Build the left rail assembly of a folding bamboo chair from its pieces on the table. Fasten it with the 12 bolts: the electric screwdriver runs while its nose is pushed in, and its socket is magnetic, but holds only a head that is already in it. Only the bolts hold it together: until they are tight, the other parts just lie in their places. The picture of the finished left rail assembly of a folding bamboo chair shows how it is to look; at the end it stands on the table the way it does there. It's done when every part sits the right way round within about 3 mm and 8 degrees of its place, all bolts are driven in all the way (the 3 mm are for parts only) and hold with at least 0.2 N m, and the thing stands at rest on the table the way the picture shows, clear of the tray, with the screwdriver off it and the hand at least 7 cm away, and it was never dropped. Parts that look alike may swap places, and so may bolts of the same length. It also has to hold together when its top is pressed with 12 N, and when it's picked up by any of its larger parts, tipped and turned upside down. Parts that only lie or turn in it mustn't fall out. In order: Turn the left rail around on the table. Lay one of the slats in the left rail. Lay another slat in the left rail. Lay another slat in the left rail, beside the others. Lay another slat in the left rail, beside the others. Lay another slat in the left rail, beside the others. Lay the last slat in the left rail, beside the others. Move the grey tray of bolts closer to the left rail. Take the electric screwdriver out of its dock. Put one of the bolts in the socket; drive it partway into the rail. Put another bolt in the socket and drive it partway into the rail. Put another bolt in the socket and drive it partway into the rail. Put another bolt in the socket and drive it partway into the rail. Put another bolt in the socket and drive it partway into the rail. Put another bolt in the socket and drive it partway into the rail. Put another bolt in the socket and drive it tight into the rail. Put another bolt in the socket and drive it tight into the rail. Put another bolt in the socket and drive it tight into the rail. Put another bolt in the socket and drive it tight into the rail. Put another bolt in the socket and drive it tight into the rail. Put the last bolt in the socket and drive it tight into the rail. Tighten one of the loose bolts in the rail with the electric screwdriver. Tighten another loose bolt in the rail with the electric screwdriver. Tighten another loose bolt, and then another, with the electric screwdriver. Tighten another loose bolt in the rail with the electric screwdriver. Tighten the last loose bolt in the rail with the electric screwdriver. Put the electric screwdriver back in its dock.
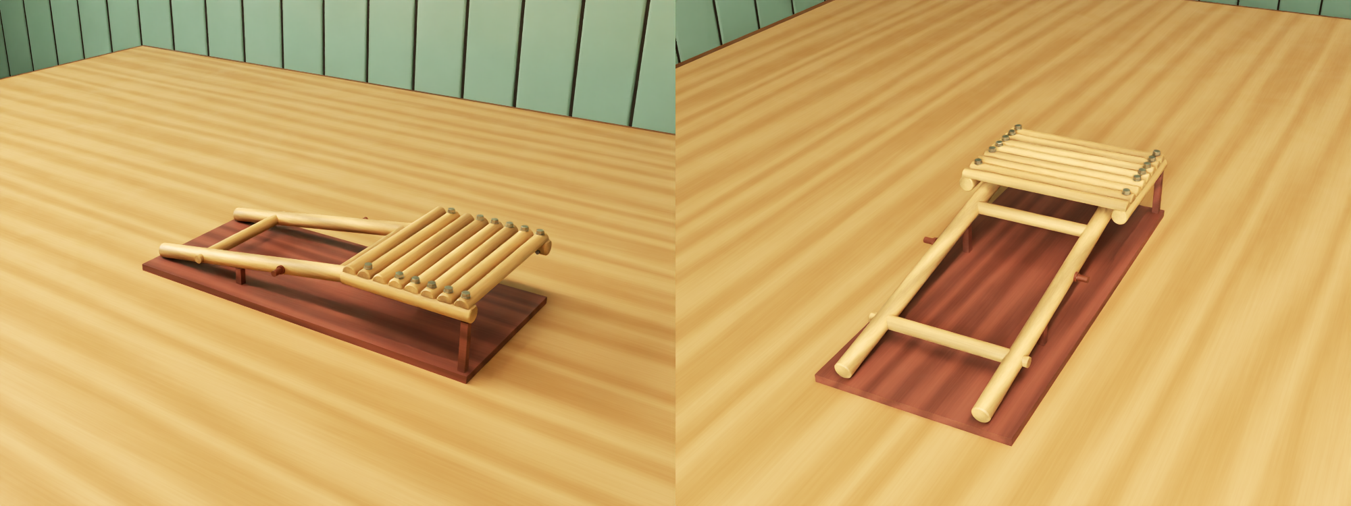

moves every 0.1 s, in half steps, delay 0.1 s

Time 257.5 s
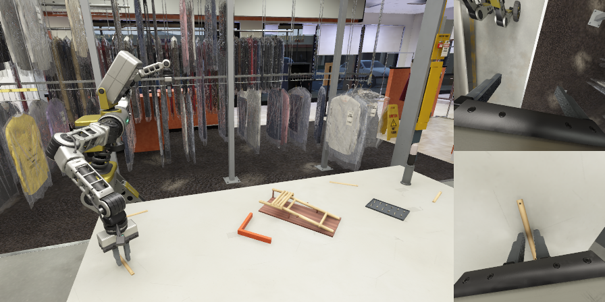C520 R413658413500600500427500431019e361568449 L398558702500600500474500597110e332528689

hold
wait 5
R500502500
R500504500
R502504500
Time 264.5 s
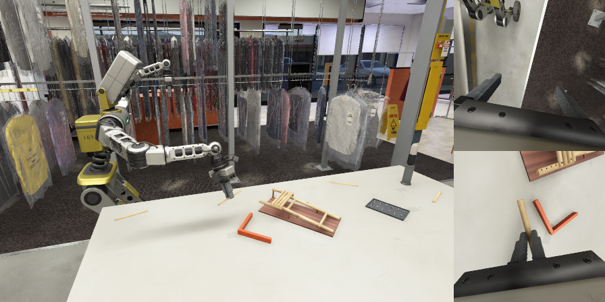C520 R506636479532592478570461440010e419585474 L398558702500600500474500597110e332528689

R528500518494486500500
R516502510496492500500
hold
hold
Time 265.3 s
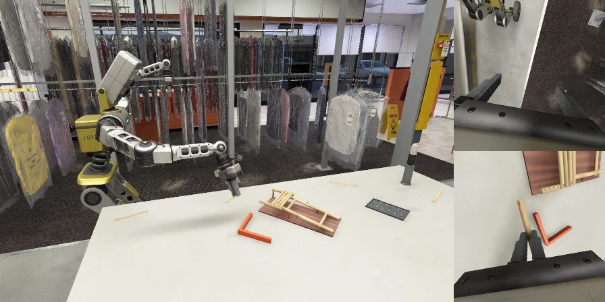C520 R510636482534591476574459447010e422585477 L398558702500600500474500597110e332528689

B521500500
B536500501
R504504504 L504502502 B548500501
R504502504 B555500501
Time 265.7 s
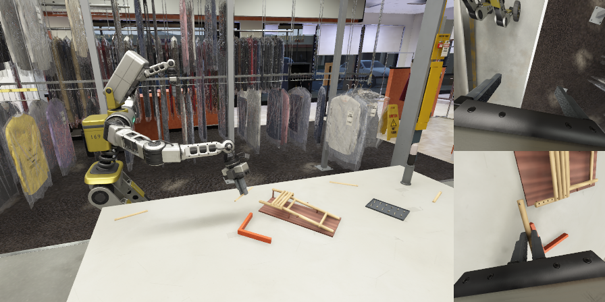C520 R521636485534591477574459447010e430585480 L409557705500600500474500597110e340528691

B556500501
B553500501
L498500500 B546500501
B535500501
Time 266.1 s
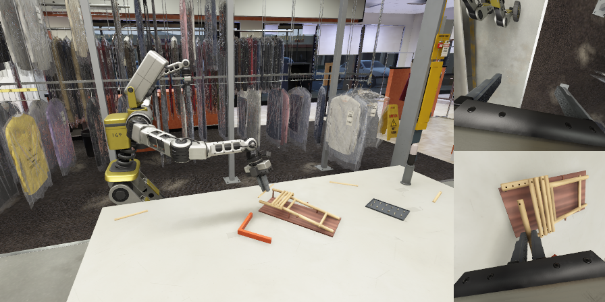C520 R546636492534591477574459447010e455585486 L432558712499600500474500596110e363528697

B521500501
R496496498
R496496496 L498498498
hold
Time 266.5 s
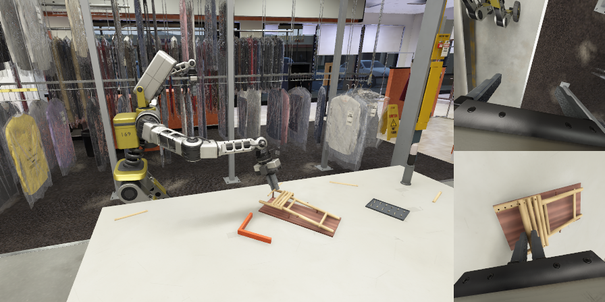C520 R553636494533591477574459447010e465585489 L439558714499600500474500596110e373528700

hold
hold
hold
hold
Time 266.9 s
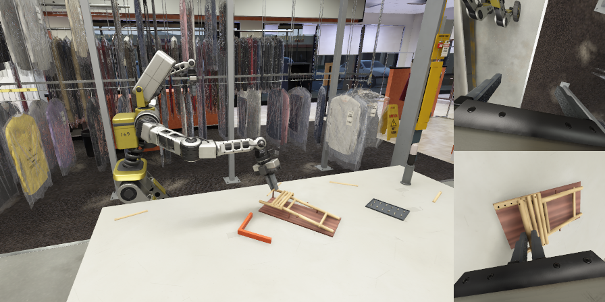C520 R553636494534591477574459447010e464585489 L439558714500600500474500596110e373528699

hold
hold
hold
hold
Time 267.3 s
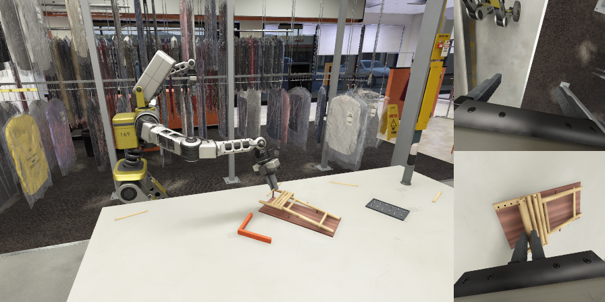C520 R553636494534591477574459447006e464585489 L439558714500600500474500596110e373528699

R500500500500500500497
hold
hold
hold
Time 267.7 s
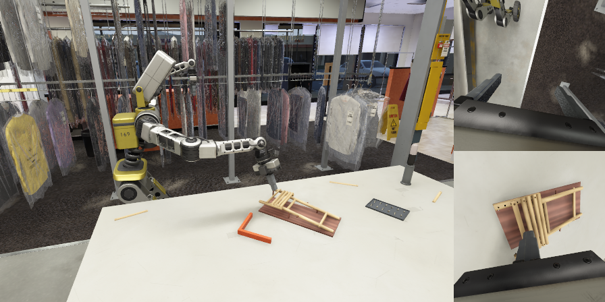C520 R553636494534591477574459447000e465585489 L439558714500600500474500596110e373528699

hold
hold
hold
hold
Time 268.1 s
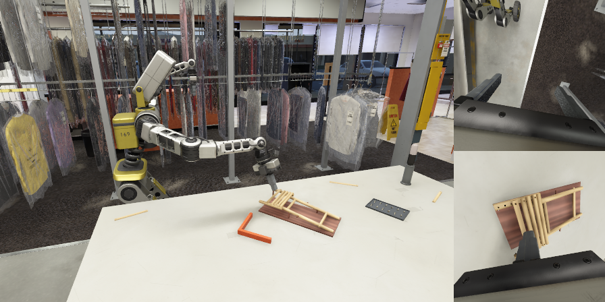C520 R553636494534591477574459447000e464585489 L439558714500600500474500596110e373528699

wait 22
R500506500
R502512500
R502518500
R502522500
R502524500
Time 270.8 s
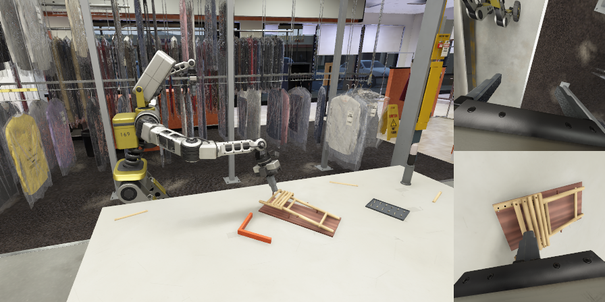C520 R553638494534591477574459447000e465586489 L439558714500600500474500596110e373528699

R502522500500498500500
R500516500
R500510500
R502508500
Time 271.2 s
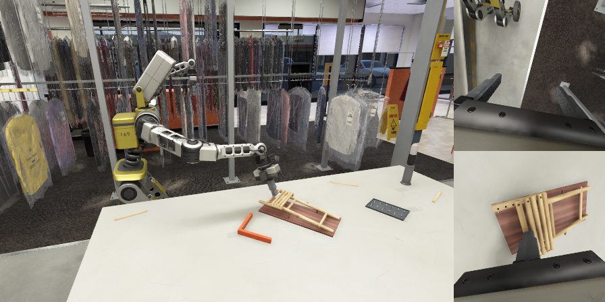C520 R554643494534591477575459448000e465588490 L439558714500600500474500596110e373528699

R502510500
hold
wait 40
R502506500
R502498500
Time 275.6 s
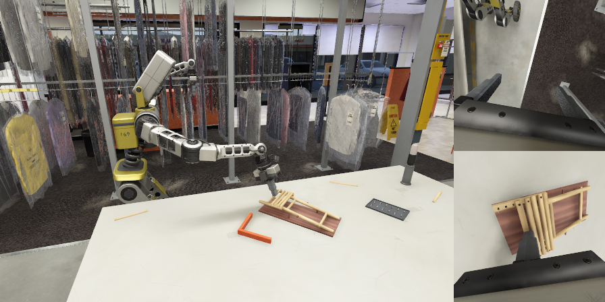C520 R554643494534591477575459448000e465588490 L439558714500600500474500596110e373528699

R502488500502500500524
R502476500
R502468500500500500500
R502466500
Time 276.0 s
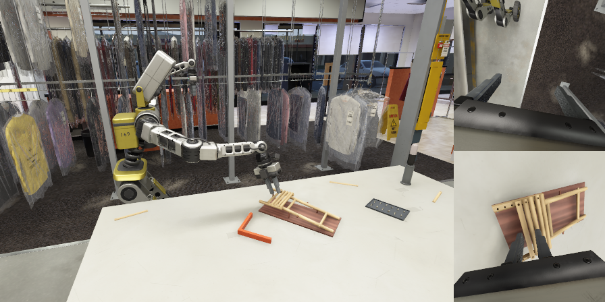C520 R554639494534591477575459448024e465587490 L439558714500600500474500596110e373528699

R500470500
R500478498
R500484500
hold
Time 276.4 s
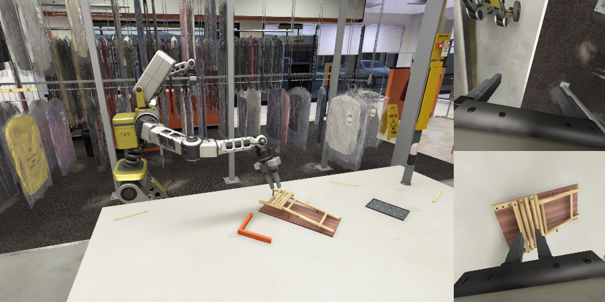C520 R554633493534591477575459448024e465585490 L439558714500600500474500596110e373528699

R500498500
hold
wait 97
R498502500498500498500
R496504500494500494500
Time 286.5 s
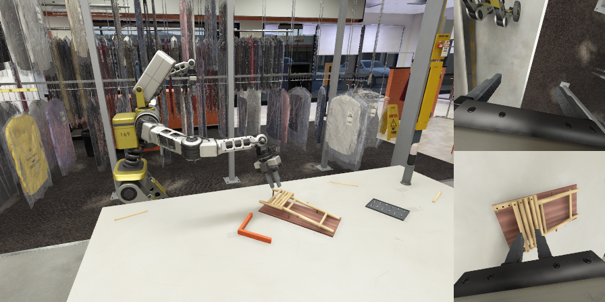C520 R554633494534591477575459448024e465584490 L439558714500600500474500596110e373528699

R494506502490500488500
R494508504488500482500
R490510506484500476500
R488512508480500472500
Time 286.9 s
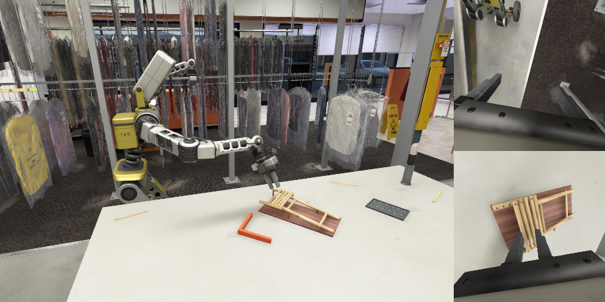C520 R553634494544585470569447451024e460586484 L439558714500600500474500596110e373528699

R486512508478500472500
R486512508480500472500
R488514506480500470500
R492516504478500470500
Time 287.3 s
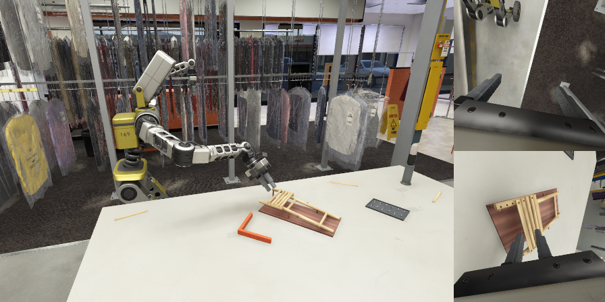C520 R550637496559570459557428460024e457588481 L439558714500600500474500596110e373528699

R496516502480500472500
R500516500480500472500e502516508
R506516496482500474500
R512516494486500480500
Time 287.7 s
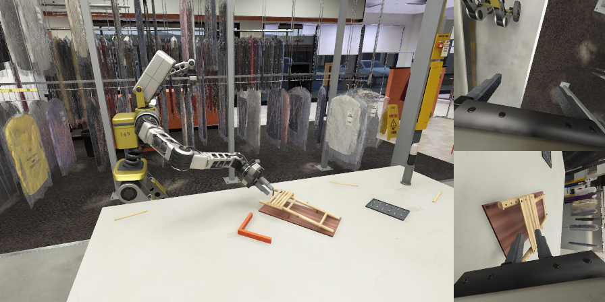C520 R549640496572548449539412473024e456592481 L439558714500600500474500596110e373528699

R516516490490500486500
R518514488494500492500
R516508488
R512506492
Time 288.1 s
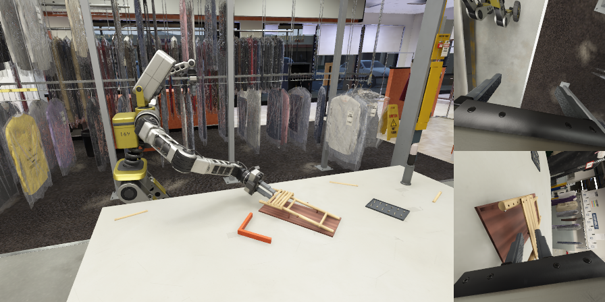C520 R552644494577535446528406480024e457596484 L439558714500600500474500596110e373528699

R508504494
R506502496
hold
hold
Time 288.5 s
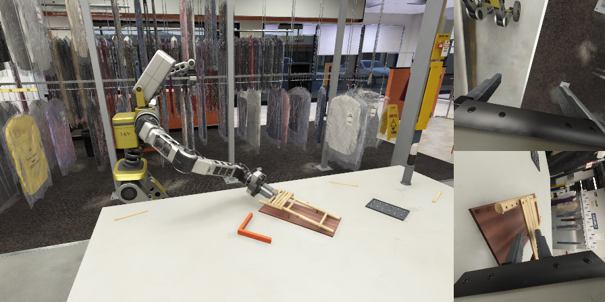C520 R554645493577535446528406480024e458597485 L439558714500600500474500596110e373528699

hold
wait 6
R500500500500500500497
hold
R500500500500500500497
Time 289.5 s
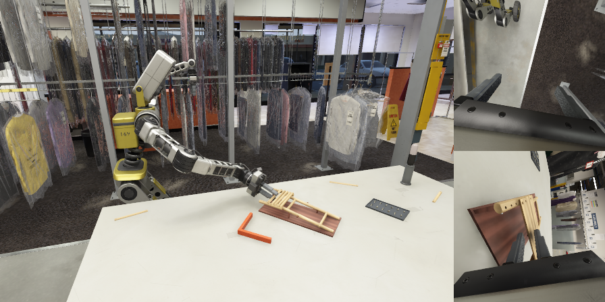C520 R554645493577535446528406480021e458596485 L439558714500600500474500596110e373528700

hold
R500500500500500500497
hold
R500500500500500500497
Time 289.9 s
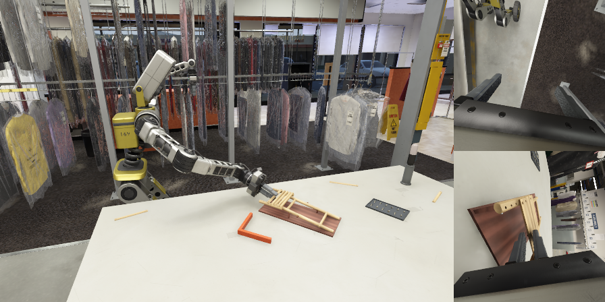C520 R554645493577535446528406480015e458596485 L439558714500600500474500596110e373528700

hold
R500500500500500500497
hold
R500500500500500500497
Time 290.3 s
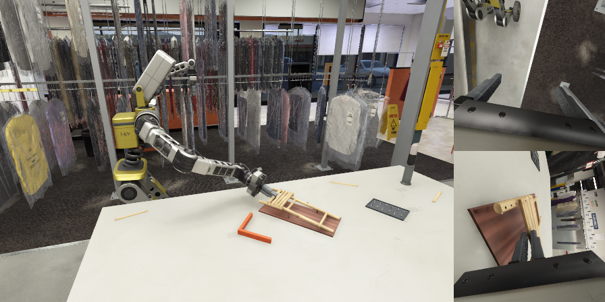C520 R554645493577535446528406480008e458596485 L439558714500600500474500596110e373528700

hold
hold
hold
hold
R500502500500500500507
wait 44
R500502500500500500490
R498498500
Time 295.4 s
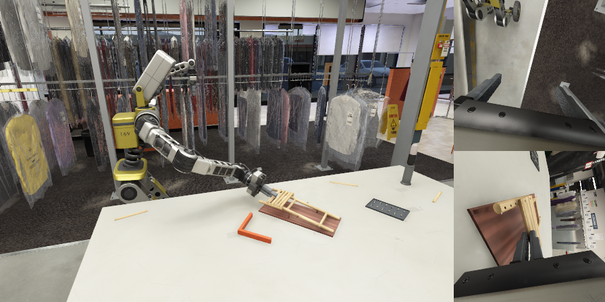C520 R554645493577534446528406480005e458597485 L439558714500600500474500596110e373528700

R494496502
R486490510
R476484516498500502500
R468480522492498506500
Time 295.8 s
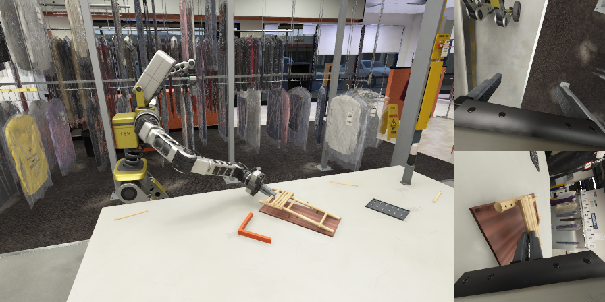C520 R552643494577534446528406480005e456596483 L439558714500600500474500596110e373528700

R462480526484494510500
R464482524472488520500
R470482522460482530500
R480484516448476538500
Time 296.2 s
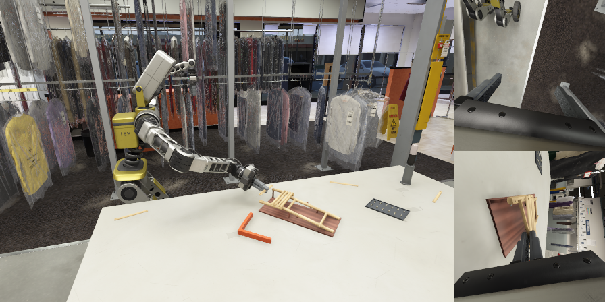C520 R544639500577535446540409499005e455593481 L439558714500600500474500596110e373527699

R488488510438472544500
R492494506432470548500e508480500
R496496504430470550500
R498496502430470550500
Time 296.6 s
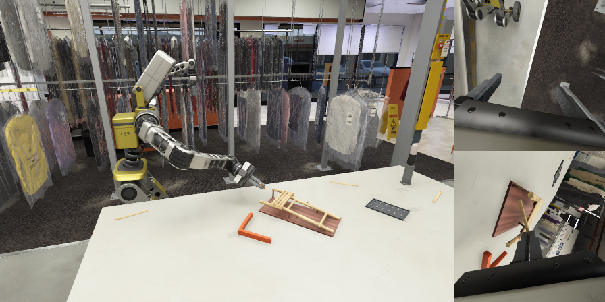C520 R541637502577534446560432543005e456590481 L439558714500600500474500596110e373528699

R498498502432468550500
R500500502432468550500
R500500500430468550500
R502500500430468550500
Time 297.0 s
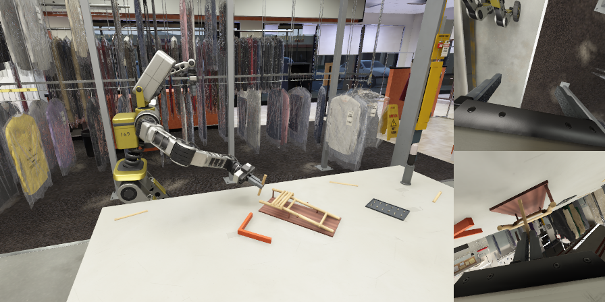C520 R541636502577534446560490579005e457587481 L439558714500600500474500596110e373528699

R502502500430468550500e510482506
R504502500430470550500
R506502500430470550500
R506504496432470550500
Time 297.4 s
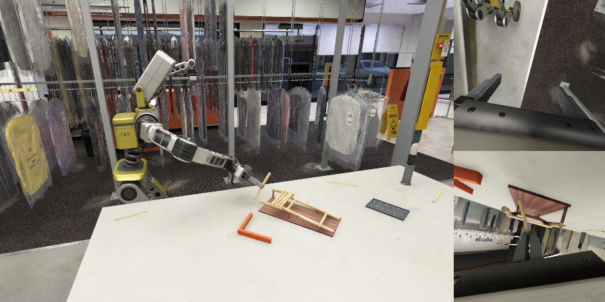C520 R541636502577534446531553579005e459583482 L439558714500600500474500596110e373528699

R508506494436470548500
R516508488442474542500
R526512480450478536500
R532516474462482528500
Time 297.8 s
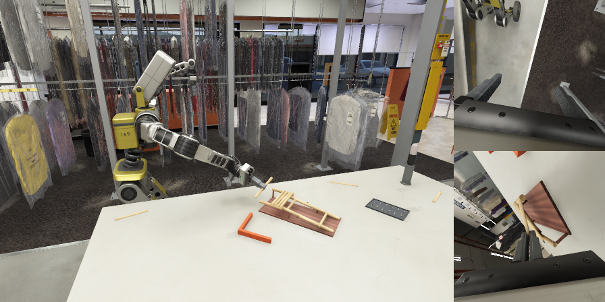C520 R544638500577535446491589544005e461581484 L439558714500600500474500596110e373528699

R534518474474488520500
R532516478484492512500
R526514482492496506500
R516512490496498502500
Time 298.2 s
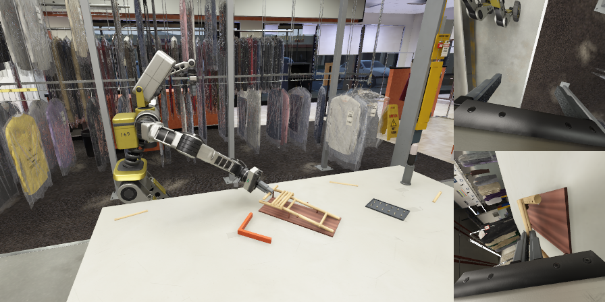C520 R552642494577535446472594521005e464581487 L439558714500600500474500596110e373528699

R508508494
hold
hold
hold
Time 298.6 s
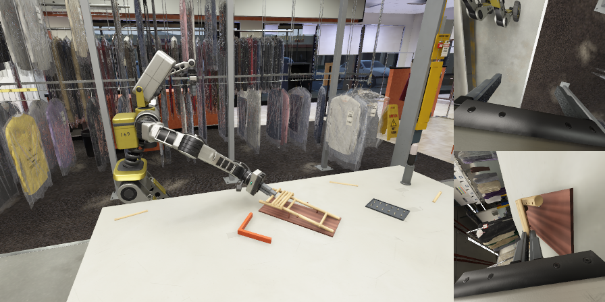C520 R554643493577534446472594520005e464582488 L439558714500600500474500596110e373528699

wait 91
R502500498
R504502498e504494504
R506504498
R510504496
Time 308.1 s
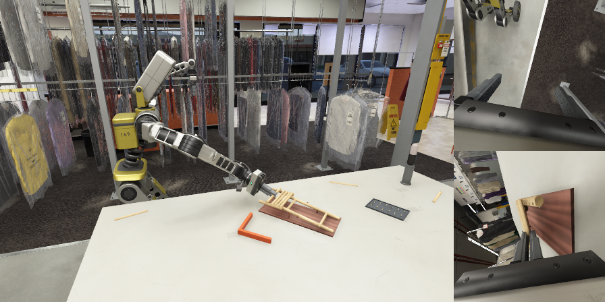C520 R554643493577534446472594520005e465582488 L439558714500600500474500596110e373528699

R508504496
R504504498
hold
hold
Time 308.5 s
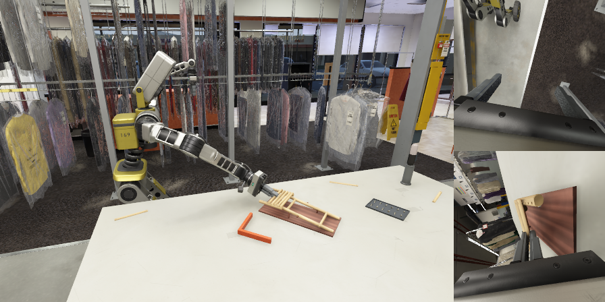C520 R556644492577534446472594520005e466582489 L439558714500600500474500596110e373528699

hold
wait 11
R500500500500500502516
hold
hold
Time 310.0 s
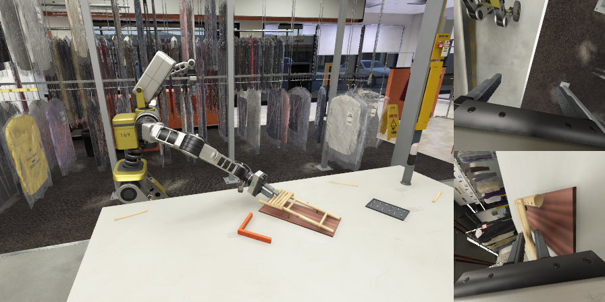C520 R556644492577535446471594520021e466582489 L439558714500600500474500596110e373528699

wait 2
R496498502
R490496506
R484492512
R482486514
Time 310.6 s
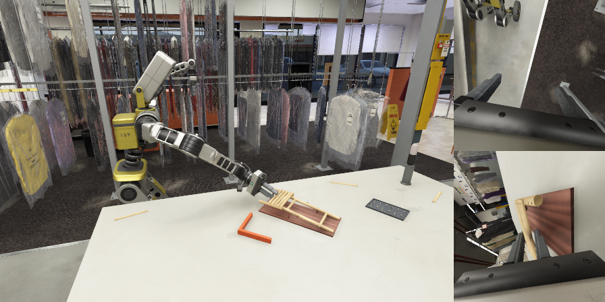C520 R554644493577535446471594520021e465582489 L439558714500600500474500596110e373528699

R480476514504502500500
R478470514508504500500
R482468512514508500500
R488470508520512502500
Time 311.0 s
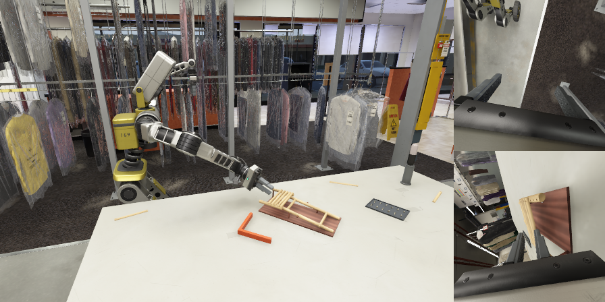C520 R549638497575537446472593525021e463579486 L439558714500600500474500596110e373528699

R494476504524514504500
R496482502528516504500
R496484502532518504500
R496484500532518504500
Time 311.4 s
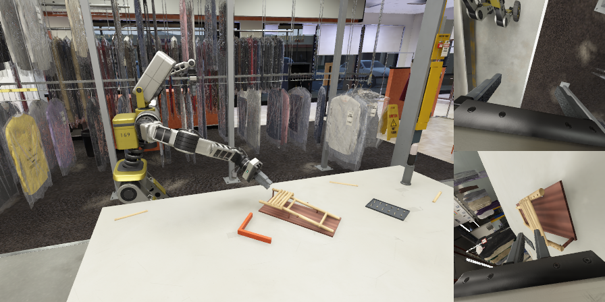C520 R548633498567552447474583549021e461575483 L439558714500600500474500596110e373528699

R498484502530518504500
R498484502530518504500
R496484502532518504500
R496484502532518504500
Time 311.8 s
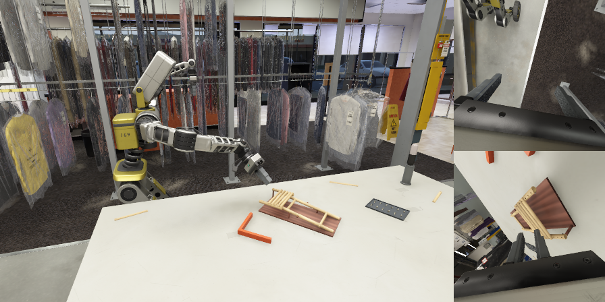C520 R547629498559565452479570568021e460574482 L439558714500600500474500596110e373528699

R496484502530518504500
R496486504530518504500
R496488506530518504500
R494492508530520506540
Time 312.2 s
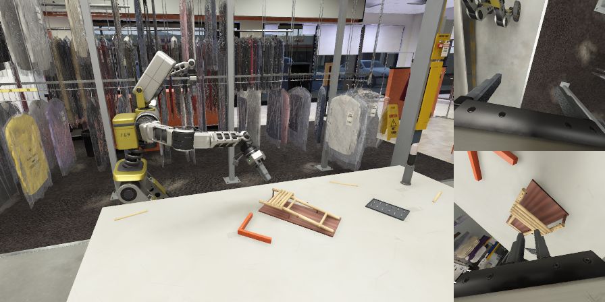C520 R546626499550578463489549587021e458572481 L439558714500600500474500596110e373528699

R492498512528520508540
R490504518526520510535e508492510
R488512524526520514500 Le498496502
R488514528526522516500e516500514
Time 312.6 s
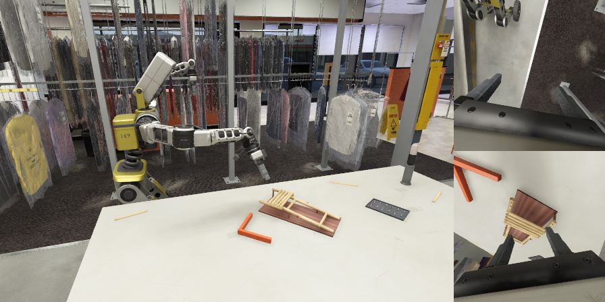C520 R544626503537589474500529596070e460570483 L439558714500600500474500596110e373528699

R486516526524522516500 Le498494504
R484524524522522516500e514510514
R486518528520522516500 Le502504498
R484514530520524518500e516502520
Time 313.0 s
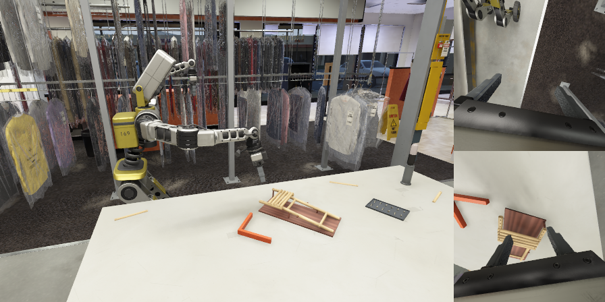C520 R541630508524596483513514598070e462572485 L439557714500600500474500596110e373527700

R486518528520524520500
R488514526518522518500
R488516522516520516500
R490510520514516514500
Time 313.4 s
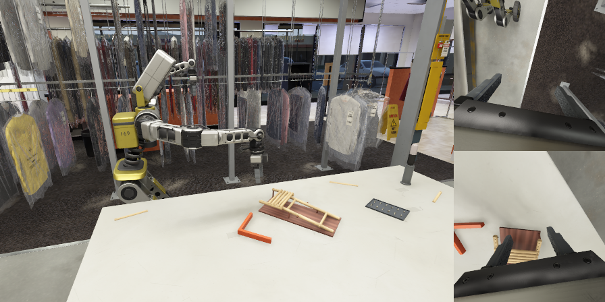C520 R538633514508600495529503596070e466573490 L439558714500600500474500596110e373527700

R494508514508512510500
R496504508504508506500
R498502504
hold
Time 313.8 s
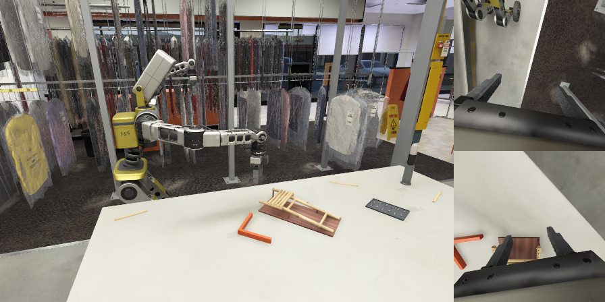C520 R537635517501600500537499593070e468575493 L439558714500600500474500596110e373527700

hold
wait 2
B503500500
B509500500
B518500500
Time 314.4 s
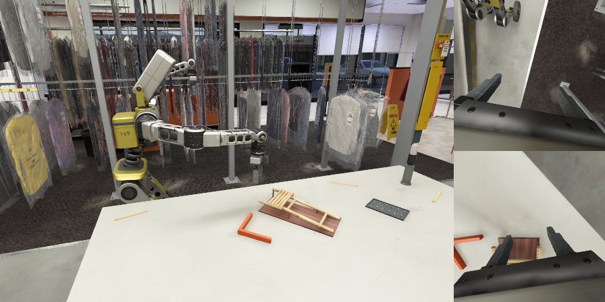C520 R537635517501600500536499593070e470575493 L440557714500600500474500596110e374527700

B527500500
B536500500
B543500500
B549500500
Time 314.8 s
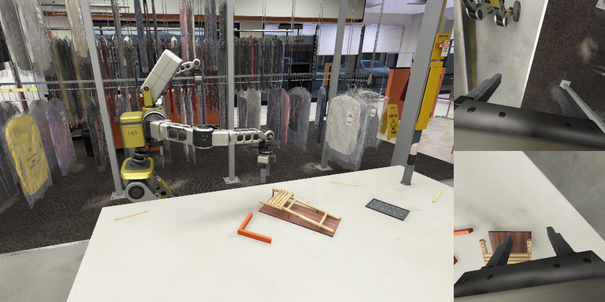C520 R548635520501600500536499593070e479575496 L450557716500600500474500596110e384527703

B554500500
B559500500
B563500500
B566500500
